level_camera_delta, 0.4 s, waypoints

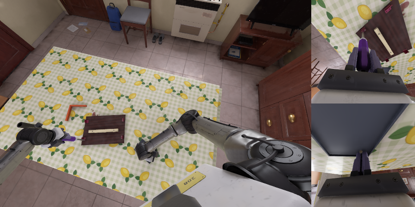R -1 851 -45, 42 90 -11, 27 0 96, 2. L -524 669 45, -1 100 1, 74 -1 68, 29. Base. Camera 873, 0 93 36, 100 0 0

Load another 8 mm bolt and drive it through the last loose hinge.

R501501500500500500499 L501503499500500500471 B500500500
